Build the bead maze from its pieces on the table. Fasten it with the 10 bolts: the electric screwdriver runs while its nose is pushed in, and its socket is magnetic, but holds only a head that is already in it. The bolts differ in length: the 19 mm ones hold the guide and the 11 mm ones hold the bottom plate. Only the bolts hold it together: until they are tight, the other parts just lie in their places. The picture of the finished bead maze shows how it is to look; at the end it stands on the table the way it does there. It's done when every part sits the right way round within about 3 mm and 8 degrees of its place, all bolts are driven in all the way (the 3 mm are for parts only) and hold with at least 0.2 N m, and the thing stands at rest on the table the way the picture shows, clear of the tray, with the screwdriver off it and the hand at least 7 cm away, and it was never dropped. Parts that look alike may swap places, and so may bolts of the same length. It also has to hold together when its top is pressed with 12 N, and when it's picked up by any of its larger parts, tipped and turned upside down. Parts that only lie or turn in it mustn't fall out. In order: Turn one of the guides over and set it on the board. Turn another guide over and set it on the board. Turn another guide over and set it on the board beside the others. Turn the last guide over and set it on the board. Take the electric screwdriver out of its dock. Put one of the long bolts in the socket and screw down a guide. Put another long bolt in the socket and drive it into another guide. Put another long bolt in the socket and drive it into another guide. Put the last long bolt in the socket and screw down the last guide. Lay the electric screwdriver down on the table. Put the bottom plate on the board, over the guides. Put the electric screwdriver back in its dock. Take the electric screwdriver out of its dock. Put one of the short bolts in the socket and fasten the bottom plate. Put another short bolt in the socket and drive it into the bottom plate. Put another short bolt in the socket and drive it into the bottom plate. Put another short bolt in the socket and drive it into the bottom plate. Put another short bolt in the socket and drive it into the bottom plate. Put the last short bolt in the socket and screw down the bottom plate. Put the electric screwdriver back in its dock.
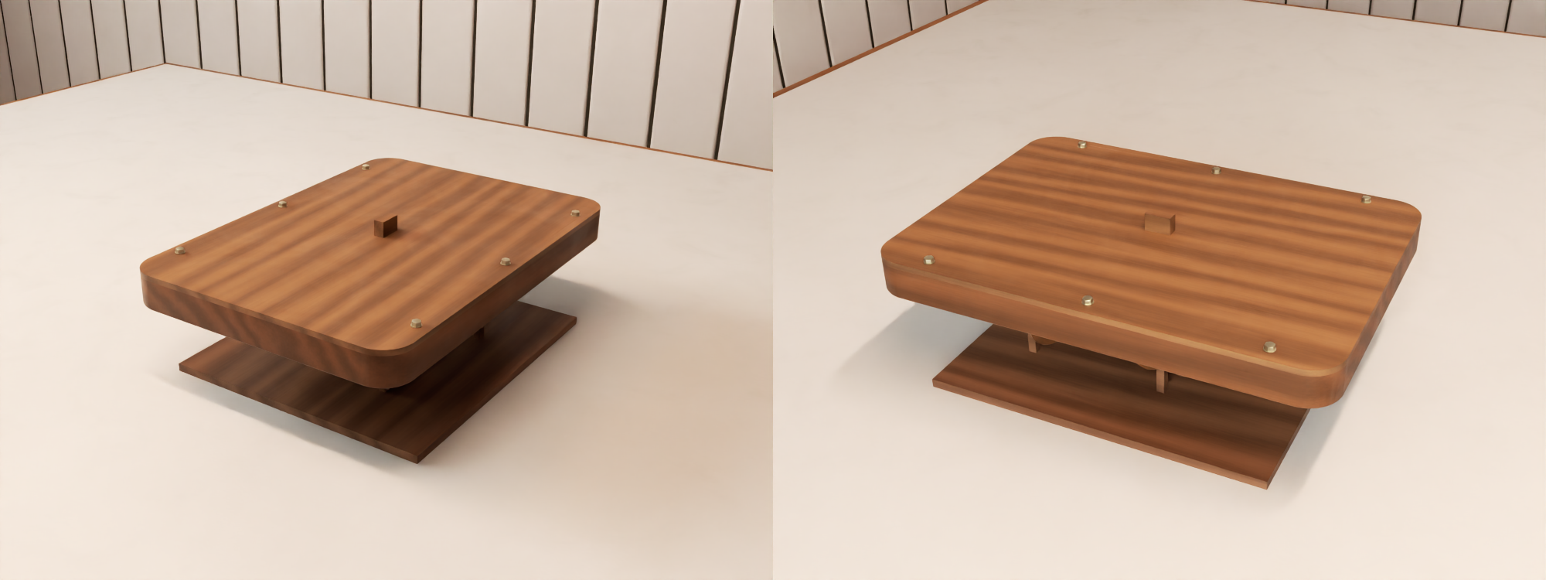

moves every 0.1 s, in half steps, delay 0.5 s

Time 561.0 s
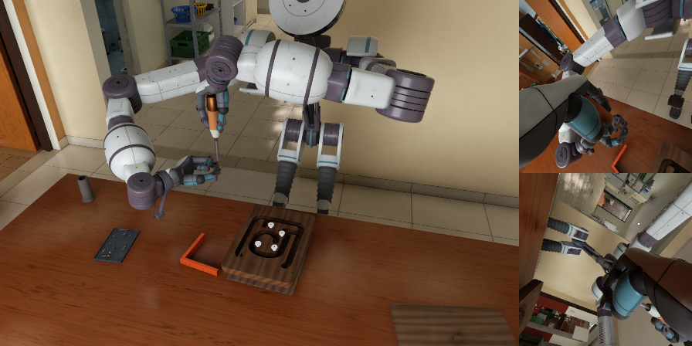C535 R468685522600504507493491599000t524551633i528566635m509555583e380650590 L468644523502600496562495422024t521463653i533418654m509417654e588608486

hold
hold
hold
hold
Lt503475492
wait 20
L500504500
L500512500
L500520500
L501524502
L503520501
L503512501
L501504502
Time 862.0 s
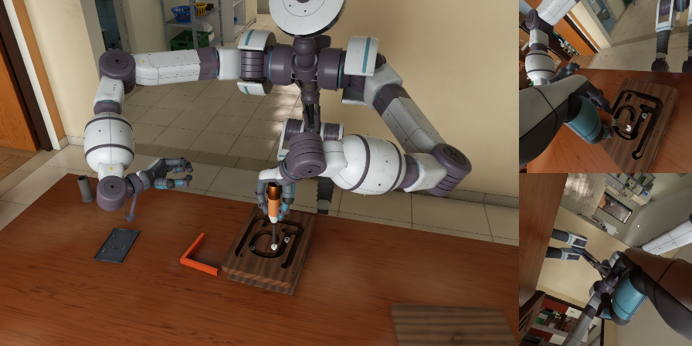C535 R447686521600504507493492599010t524537633i526580635m508554593e382627584 L509686473493599490563496423024t521467653i534424654m509422654e626666490

hold
hold
hold
hold
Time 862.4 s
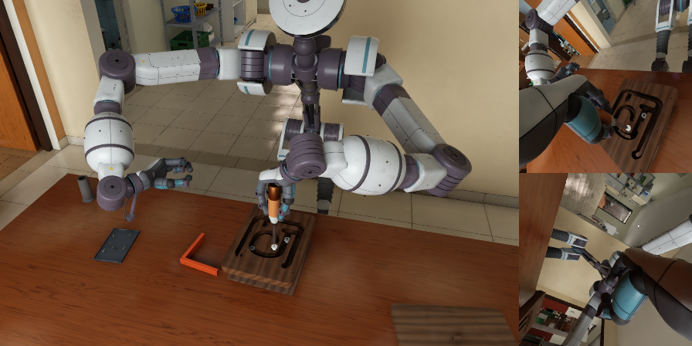C535 R447686521600504507493492599010t524537633i526580635m508554593e382627584 L510687473493599490563496423024t521467653i534424654m509422654e626666490

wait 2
L501502502
L501504502
L501506502
L500504500
L500504500
L500502500
L500498500
hold
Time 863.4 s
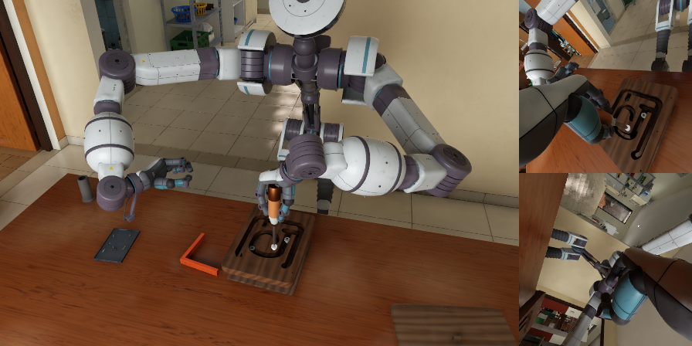C535 R447686521600504507493492599010t524537633i526580635m508554593e382627584 L510688473493599490563496423024t521467653i534424654m509422654e626666490

hold
hold
hold
hold
hold
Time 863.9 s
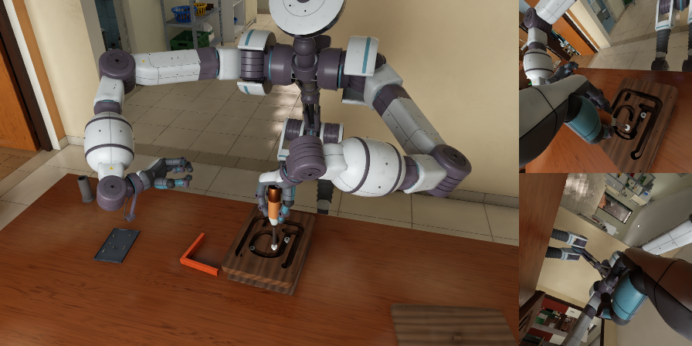C535 R447686521600504507493492599010t524537633i526580635m508554593e382627584 L510688473493599490563496423024t521467653i534424654m509422654e626667490

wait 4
L500496500
L502494495
L505494487
L508496483
L507498486
L505498491
L504498494
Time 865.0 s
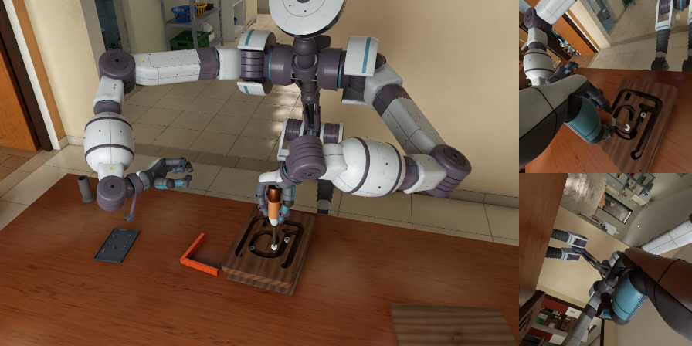C535 R447686521600504507493492599010t524537633i526580635m508554593e382627584 L510688473493599490563496423024t521467653i534424654m509422654e626667490

L504500494
L502502495
L503506496
L501506497
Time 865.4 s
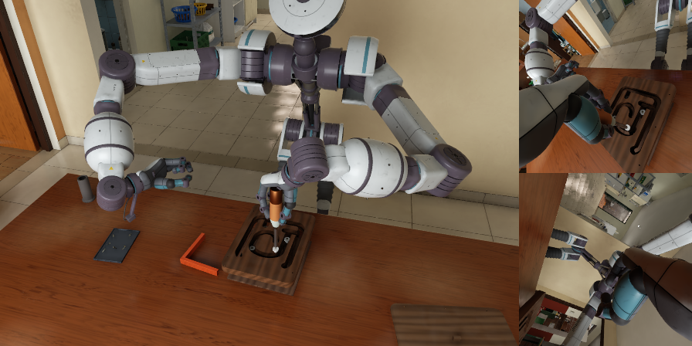C535 R447686521600504507493492599010t524537633i526580635m508554593e382627584 L511688470493599490563497423024t521467653i534424654m509422654e626666490

L503508496
L502506499
L502506499
L500506500
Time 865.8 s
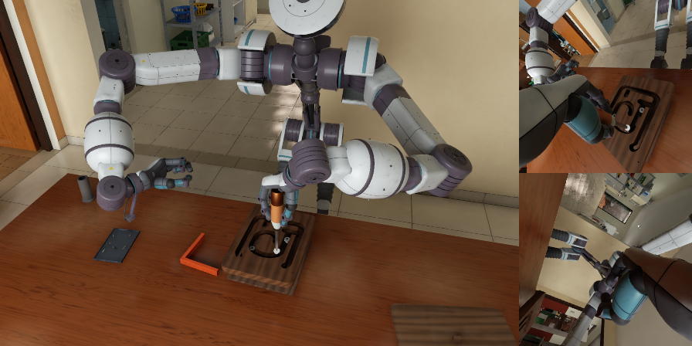C535 R447686521600504507493492599010t524537633i526580635m508554593e382627584 L511688469493599490563496423024t521467653i534424654m509422654e626666490

L500506500
L502504499
L501500497
L503500496
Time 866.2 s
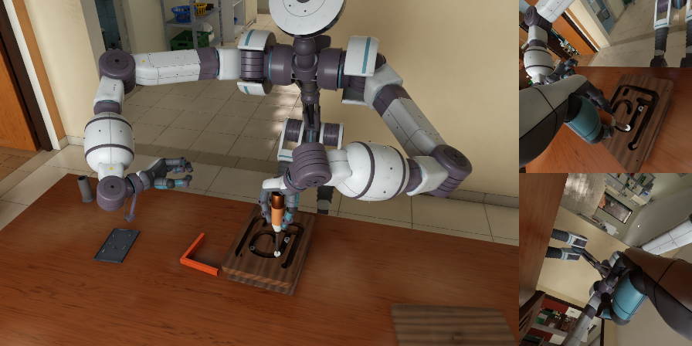C535 R447686521600504507493492599010t524537633i526580635m508554593e382627584 L512690469493599490563496423024t521467653i534424654m509422654e627667491

hold
L501498497
L501498497
hold
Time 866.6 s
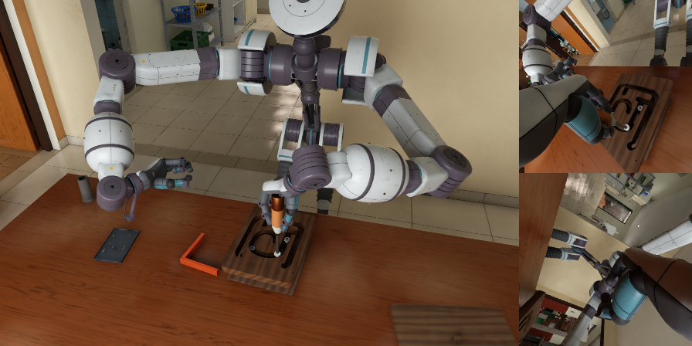C535 R447686521600504507493492599010t524537633i526580635m508554593e382627584 L512692468493599490563496423024t521467653i534424654m509422654e627668491

hold
L499496503
hold
L500496504
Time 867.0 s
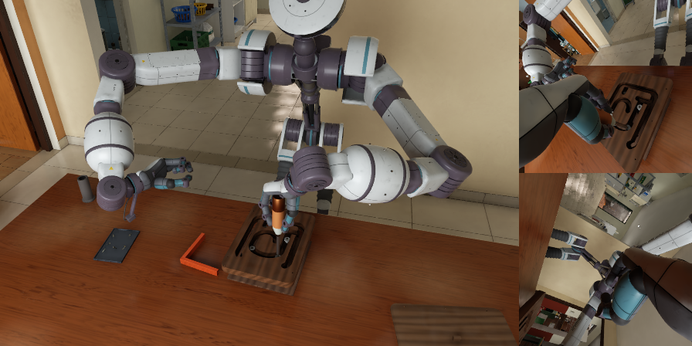C535 R447686521600504507493492599010t524537633i526580635m508554593e382627584 L512692468493599490563496423024t521467653i534424654m509422654e627668491

L499498503
hold
L500498500
hold
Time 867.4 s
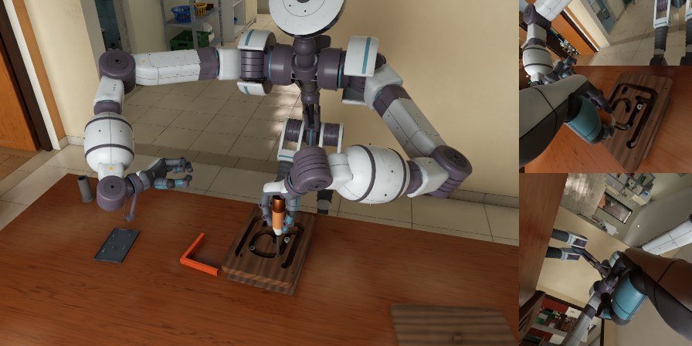C535 R447686521600504507493492599010t524537633i526580635m508554593e382627584 L512692468493599490563497423024t521467653i534424654m509422654e627668491

hold
hold
hold
hold
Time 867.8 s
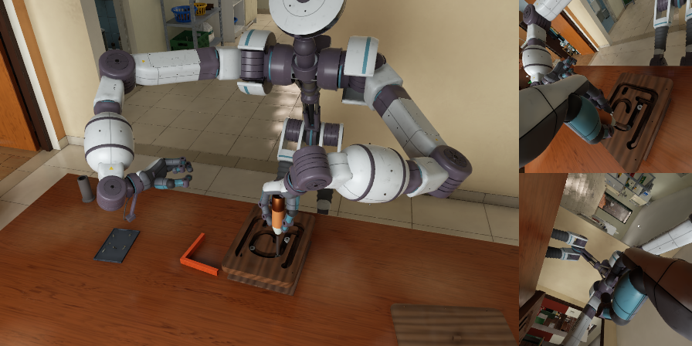C535 R447686521600504507493492599010t524537633i526580635m508554593e382627584 L512692468493599490563496423024t521467653i534424654m509422654e627668491

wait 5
L500502500
L500504500
L498508501
L498506501
L500504500
L500502500
hold
L499500503
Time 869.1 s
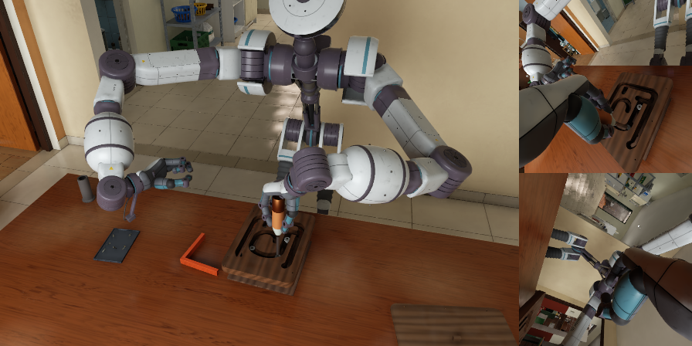C535 R447686521600504507493492599010t524537633i526580635m508554593e382627584 L512693468493599490563496423024t521467653i534424654m509422654e627668491

L499502503
L501502502
L503500501
hold
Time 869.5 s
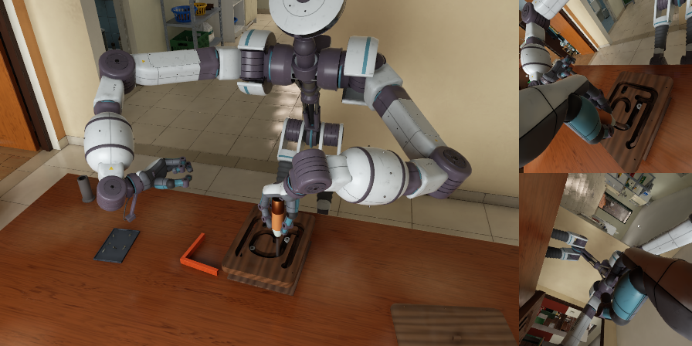C535 R447686521600504507493492599010t524537633i526580635m508554593e382627584 L512694468493599490563496423024t521467653i534424654m509422654e627669491

L501500497
hold
L500500496
L499500498
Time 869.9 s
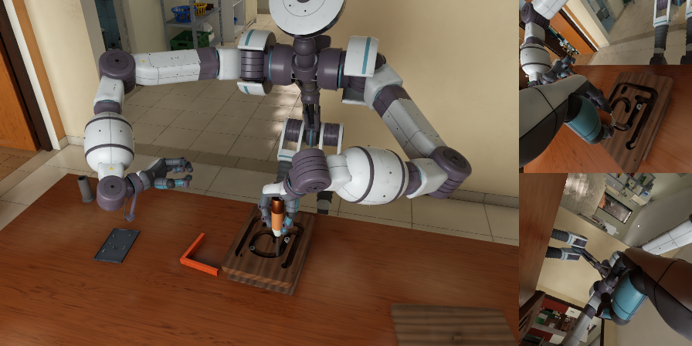C535 R447686521600504507493492599010t524537633i526580635m508554593e382627584 L512694468493599489563496423024t521467653i534424654m509422654e627669491

L497500499
L496498502
L496500502
L497500504
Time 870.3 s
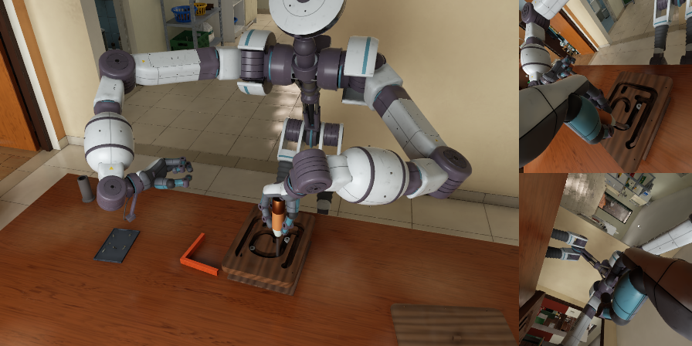C535 R447686521600504507493492599010t524537633i526580635m508554593e382627584 L512694468493599490563496423024t521467653i534424654m509422654e627669491

L500500504
L504498505
L505500502
L504500498
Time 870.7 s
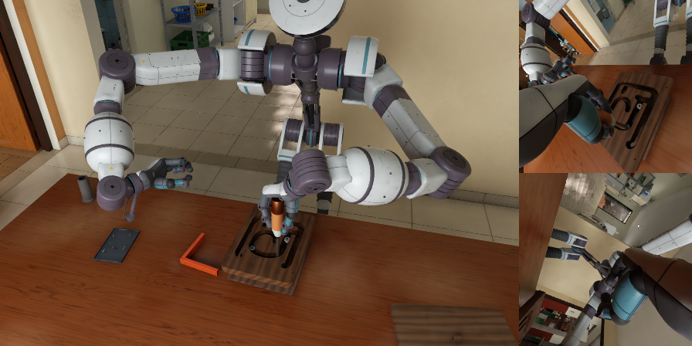C535 R447686521600504507493492599010t524537633i526580635m508554593e382627584 L512694468493599490563496423024t521467653i534424654m509422654e627669491

L503500496
L502500495i498510496
L500498496
L496500497m499515494
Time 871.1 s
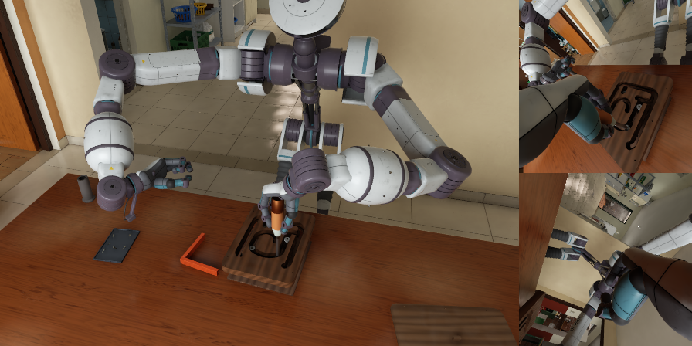C535 R447686521600504507493492599010t524537633i526580635m508554593e382627584 L512694468493599489563496423024t521467653i534424654m509422654e627669491

L496500500
L494498501i498510497
hold
L496500502
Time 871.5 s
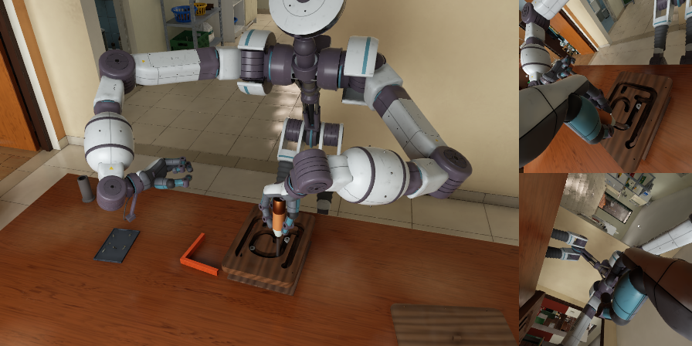C535 R447686521600504507493492599010t524537633i526580635m508554593e382627584 L512694468493599490563496423024t521467653i534424654m509422653e627669491

hold
hold
L500500500
hold
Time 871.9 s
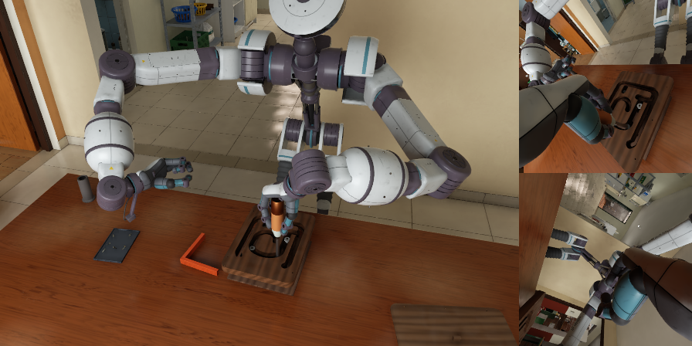C535 R447686521600504507493492599010t524537633i526580635m508554593e382627584 L511694467493599490563496423024t521467653i534424654m509422654e627669491

Le493516503
hold
hold
hold
hold
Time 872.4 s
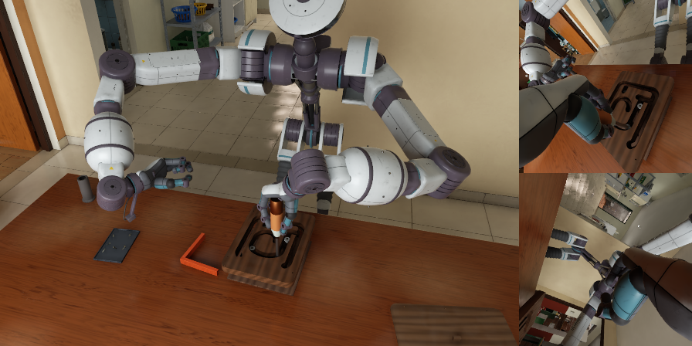C535 R447686521600504507493492599010t524537633i526580635m508554593e382627584 L511694468493599489563496423024t521467653i534424654m509422654e626669491

L501502502
L504504503498500501500
L504506505
L504508505498500501500
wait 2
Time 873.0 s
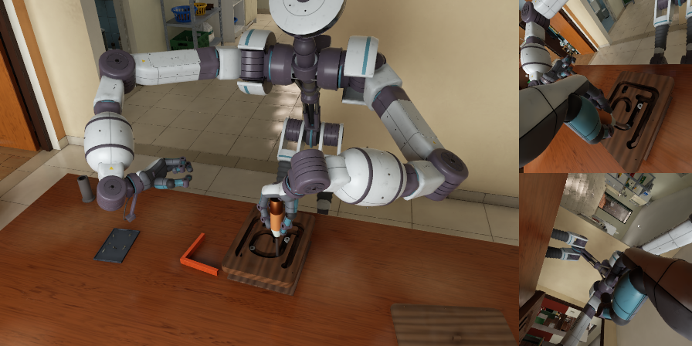C535 R447686521600504507493492599010t524537633i526580635m508554593e382627584 L511694468493599490563496423024t521467653i534424654m509422654e625671491

L500508500
hold
L500508500500502500500
L500508500
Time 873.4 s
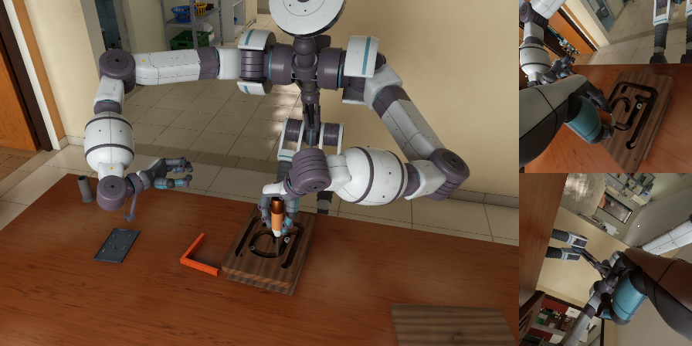C535 R447686521600504507493492599010t524537633i526580635m508554593e382627584 L512694468493599488563495423024t521467653i534424654m509422654e627671492

hold
hold
L499508498
L500510500
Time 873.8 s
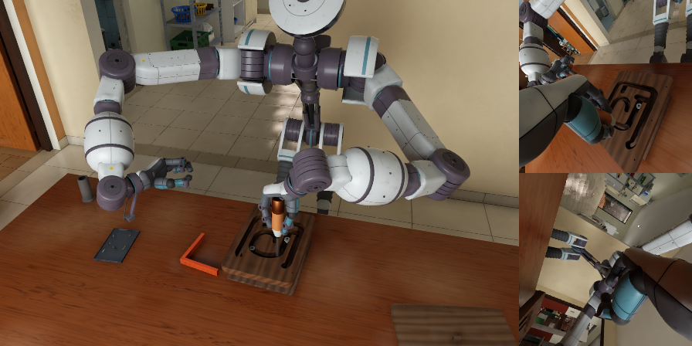C535 R447686521600504507493492599010t524537633i526580635m508554593e382627584 L512695468492599488563495423024t521467653i534424654m509422654e627671492

hold
L500508500
L499508498
hold
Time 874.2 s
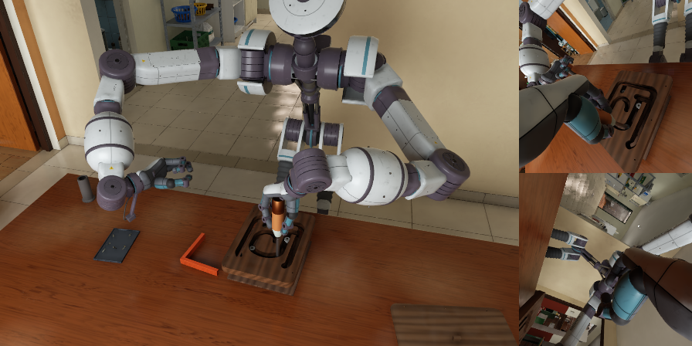C535 R447686521600504507493492599010t524537633i526580635m508554593e382627584 L512695469492599488563495422024t521467653i534424654m509422654e627671492

L500510500
hold
hold
hold
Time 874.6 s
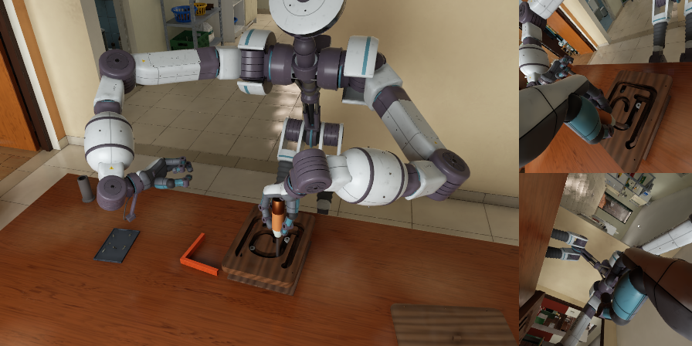C535 R447686521600504507493492599010t524537633i526580635m508554593e382627584 L512695469492599488563495422024t521467653i534424654m509422654e627671492

L499510498
hold
hold
hold
